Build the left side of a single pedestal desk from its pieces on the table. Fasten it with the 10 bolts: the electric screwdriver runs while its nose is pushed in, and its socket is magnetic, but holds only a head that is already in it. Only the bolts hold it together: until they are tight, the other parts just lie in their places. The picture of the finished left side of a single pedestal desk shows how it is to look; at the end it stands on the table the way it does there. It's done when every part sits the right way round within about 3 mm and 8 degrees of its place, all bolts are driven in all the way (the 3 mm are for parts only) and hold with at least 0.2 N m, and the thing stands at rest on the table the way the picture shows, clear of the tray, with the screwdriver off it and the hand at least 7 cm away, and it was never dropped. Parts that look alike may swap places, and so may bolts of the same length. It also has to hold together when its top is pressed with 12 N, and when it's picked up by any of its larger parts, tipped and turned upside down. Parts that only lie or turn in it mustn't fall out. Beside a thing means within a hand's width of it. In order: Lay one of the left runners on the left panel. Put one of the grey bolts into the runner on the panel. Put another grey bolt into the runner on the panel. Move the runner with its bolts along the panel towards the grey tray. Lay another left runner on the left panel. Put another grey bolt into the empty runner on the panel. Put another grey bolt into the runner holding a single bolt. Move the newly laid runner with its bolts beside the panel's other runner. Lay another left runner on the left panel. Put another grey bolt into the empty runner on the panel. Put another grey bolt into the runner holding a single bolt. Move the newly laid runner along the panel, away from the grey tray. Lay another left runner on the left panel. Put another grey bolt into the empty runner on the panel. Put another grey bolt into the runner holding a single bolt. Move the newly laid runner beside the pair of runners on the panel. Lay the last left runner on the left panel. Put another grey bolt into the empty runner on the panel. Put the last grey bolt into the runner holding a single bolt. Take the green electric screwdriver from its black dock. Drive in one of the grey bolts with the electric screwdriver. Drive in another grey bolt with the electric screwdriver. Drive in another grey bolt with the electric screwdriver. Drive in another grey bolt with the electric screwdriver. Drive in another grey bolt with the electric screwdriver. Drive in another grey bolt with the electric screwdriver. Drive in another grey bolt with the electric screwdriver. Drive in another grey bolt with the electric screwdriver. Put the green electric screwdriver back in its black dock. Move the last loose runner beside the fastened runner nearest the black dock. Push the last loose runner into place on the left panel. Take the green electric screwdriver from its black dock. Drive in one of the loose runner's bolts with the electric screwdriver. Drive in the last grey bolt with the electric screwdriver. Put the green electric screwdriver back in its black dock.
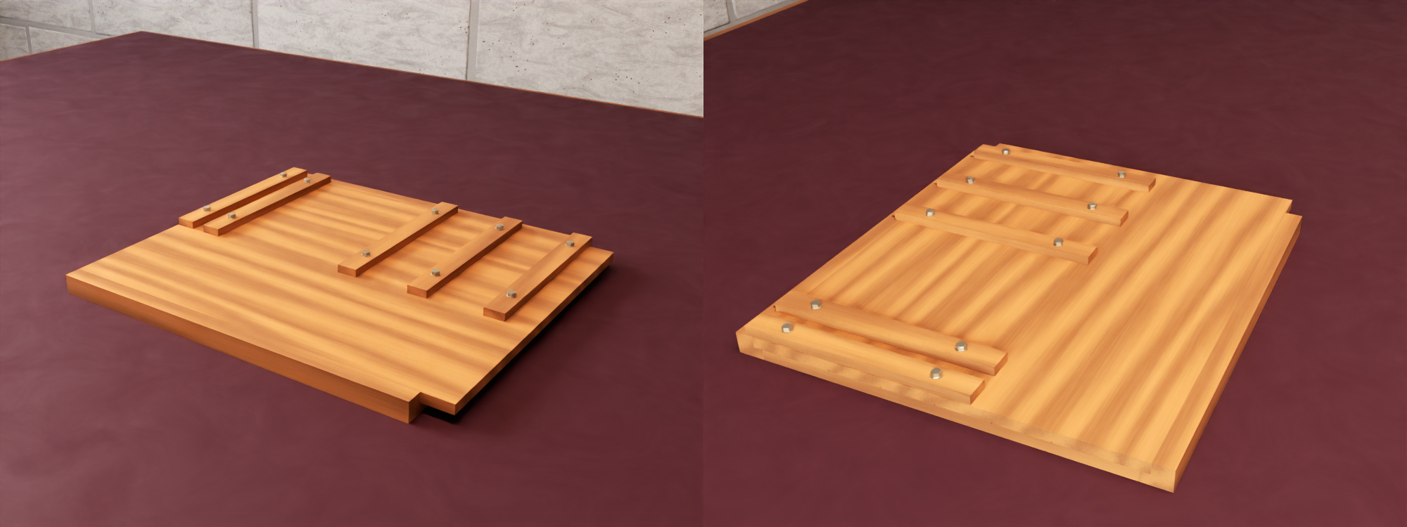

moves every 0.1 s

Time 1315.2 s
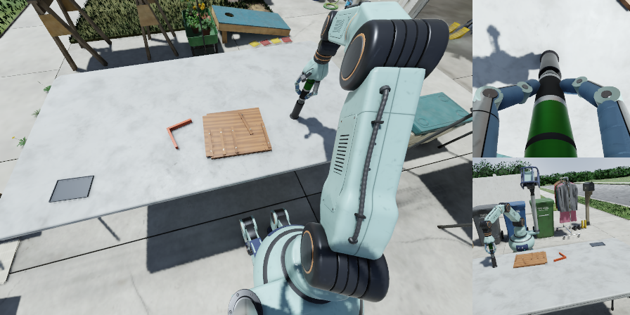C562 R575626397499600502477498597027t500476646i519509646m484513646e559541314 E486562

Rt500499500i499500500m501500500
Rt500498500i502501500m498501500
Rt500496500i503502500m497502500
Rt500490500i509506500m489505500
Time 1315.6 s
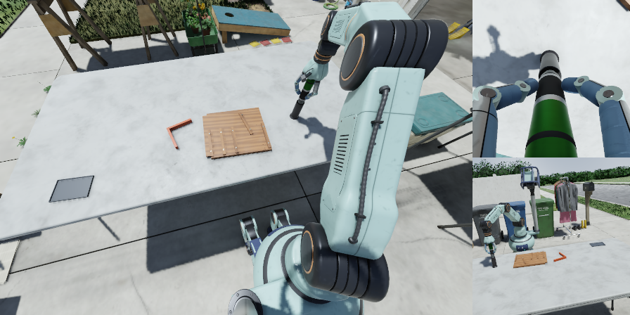C562 R575626398499600502477498597034t500473646i522511646m481514647e559541314 E486562

Ri509507500m487505500
Rt500495500i506505500m491503500
Rm496500500
Rt500492500i508505500m492503500
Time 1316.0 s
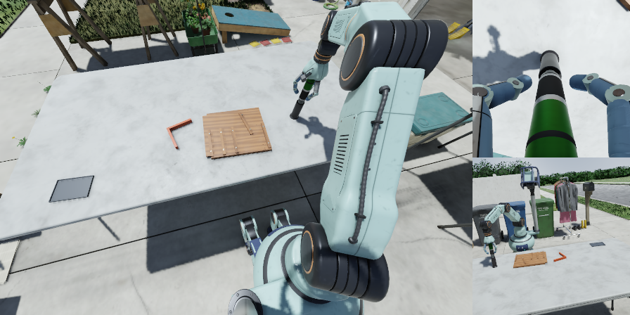C562 R575626397499600501477498597053t500465646i530517646m470518647e559541314 E486562

R500499500
R499492500t500490500i509506500m490505500
R499479499i506504500
R500466499t500494500i506504500m494504500
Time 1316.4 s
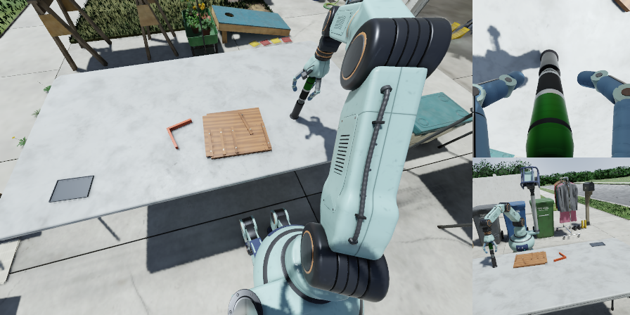C562 R575621397499600501477498597075t500454646i539522646m461523647e558540313 E486562

R500456500m496502500
R500451501t500494500i505503500m495503500
R501451500
R501457500
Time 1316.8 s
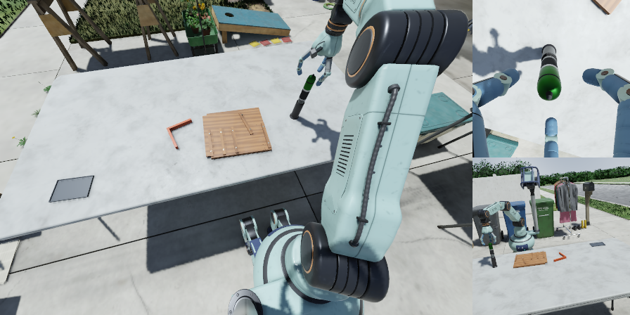C562 R575600398499600502477498597087t500448646i544526647m456526647e559537311 E486562

R500467500
R500480500
R500492499
hold
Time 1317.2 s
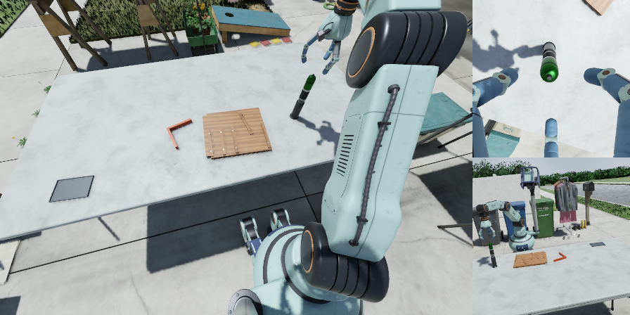C562 R575591397499600502478498597089t500447646i545526646m455526647e559538311 E486562

hold
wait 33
Rt500499500i502501500m498501500
Rt500492502i507504502m493504502
Rt500485503i516509502m484509502
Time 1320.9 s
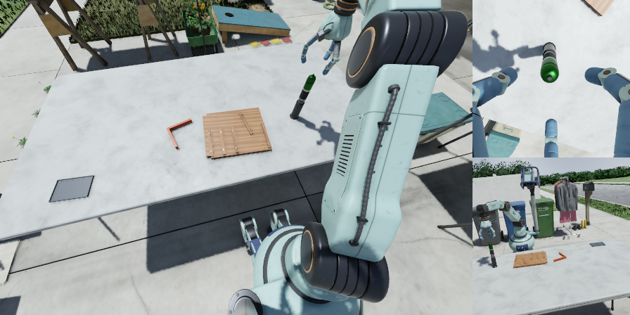C562 R575591397499600501478498597095t500444647i548528647m452528647e559538312 E486562

Rt500476500i521512500m479512500
Rt500480498i518510498m482510498
Rm490506498
Rt500495499
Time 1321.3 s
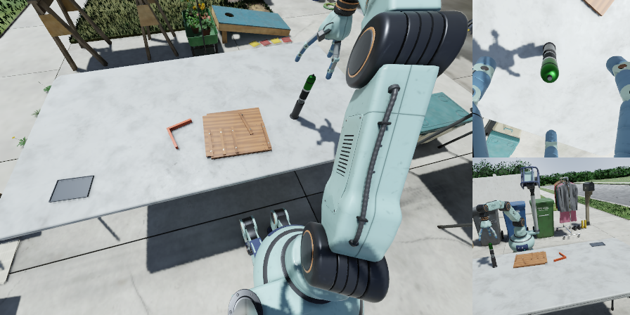C562 R575591397499600501478498597142t500420647i570540647m430540647e559538312 E486562

hold
hold
hold
hold
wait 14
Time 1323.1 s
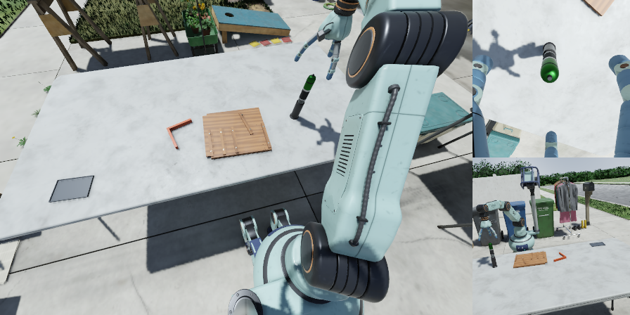C562 R575591397499600501478498597142t500418647i571541647m429541647e559538312 E486562

R496499500500502500500
R491498498500504500500t500502500i498499500m502499500
R482496495500507500500t500505500i495498500m504498500
R471495493500511501500t500507500i494497500m506497500
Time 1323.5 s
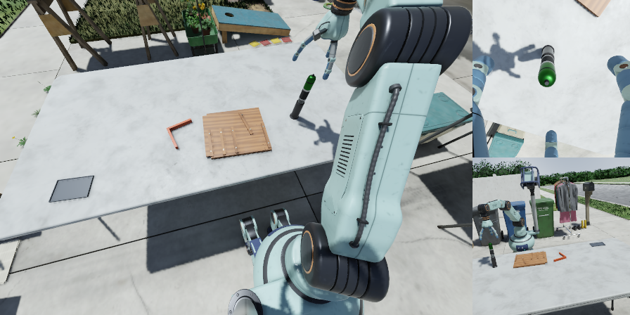C562 R571590396499600502484498599142t500420647i568539647m432540647e557536310 E486562

R460496491499516501500t500505501i498499501m502499501
R454496489499519500500t500510503i487492504m513492504
R452500489499520500500t500519503i474485504m526485504
R454507489499521500500t500528502i462478500m537478500
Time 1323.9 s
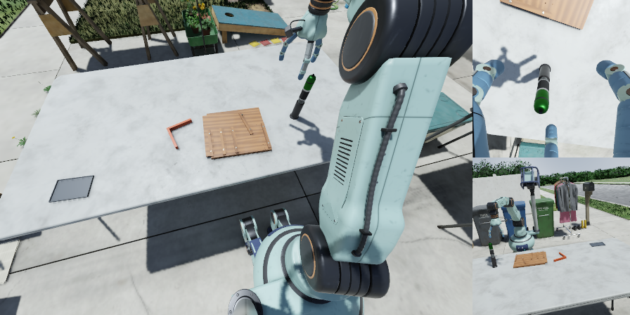C562 R552589392499600501511499599112t500434650i554531650m446531651e548529304 E486562

R460518491499521501500t500522499i471483497m529483497
R466529493500521501500t500522496i475485492m525485492
R471538494500521501500t500521492i482490489m518490489
R473543494499521500500t500519492i486492490m514492490
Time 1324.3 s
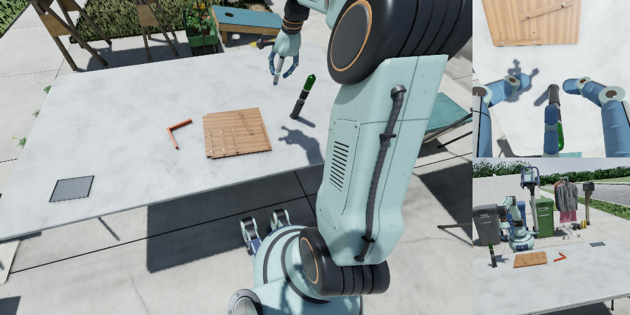C562 R536601389499600501542499591036t500465646i518511643m481511644e542527301 E486562

R475547494499521500500t500489500i522513503m479512503
R477547495500520500500t500485503i520512504m480511504
R477548495500521501500t500493497i515509499m485509499
R476548495500521501500t500499498i505503498m495503498
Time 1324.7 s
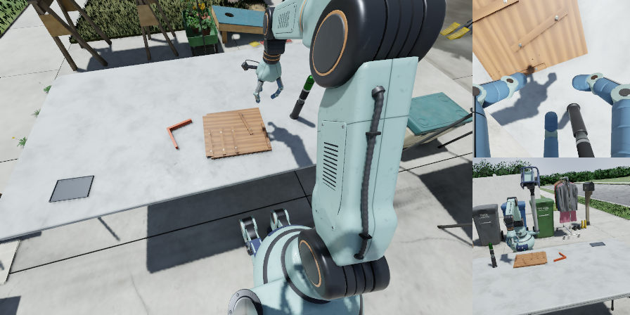C562 R525622386499600500568500573061t500459644i532519643m468518643e538530305 E486562

R477546495500520500500t500503494i499499494m501500494
R477547495500521500500t500505494i495497492m505497492
R478543495500519500500t500508492i497498494m503498494
R481537496500516500500t500503496i497498495m503498495
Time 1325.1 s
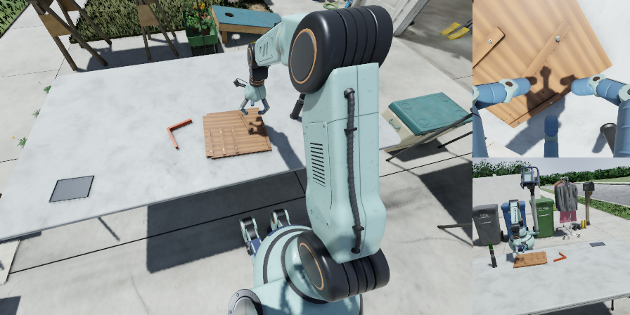C562 R515642384500600500587500549051t500466636i529517635m471517635e532537310 E486562

R486528497500512500500t500506496i496498497m503498497
R491518498500508500500i496498498m504498498
R496509499500504501500t500501501i499499499m501500499
R499502500501501501500t500501502i492495496m508495496
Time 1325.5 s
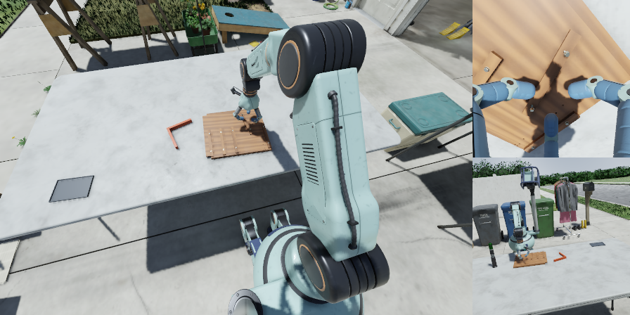C562 R511651383500600500593500536043t500471633i526515632m474515633e530541312 E486562

Rt500509497i483490490m517490490
R500500500500500500500t500515491i479488486m521488486
Rt500499499i506503504m494503504
hold
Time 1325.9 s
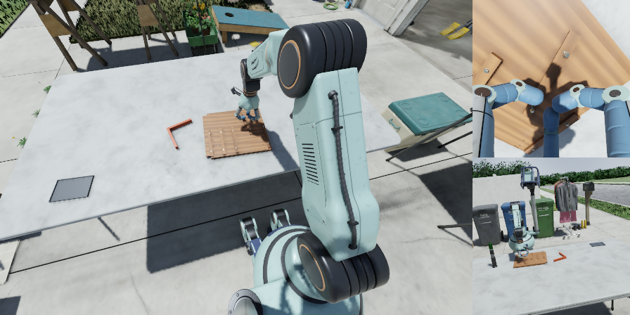C562 R511651383500600500593500536013t500480629i510506624m490506624e530541312 E486562

Ri514508509
hold
hold
hold
hold
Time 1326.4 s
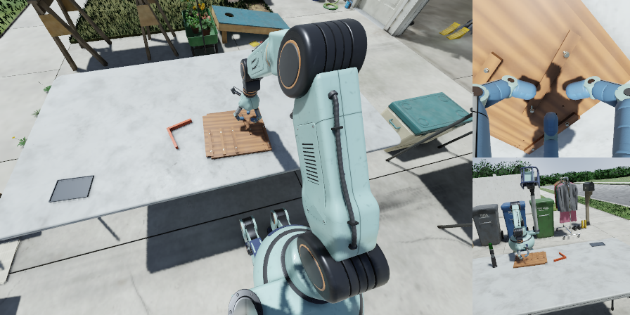C562 R511651383500600500593500536039t500472633i524514633m476514633e530541312 E486562

hold
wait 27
R500505499
R500513499500499500500
R499519499500498500500
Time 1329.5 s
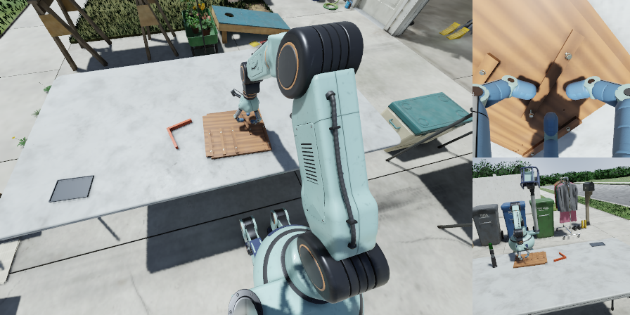C562 R511655382500600500593500537039t500472633i524514633m476514633e530542313 E486562

R499521499
R500517499
R500510500
R500504500
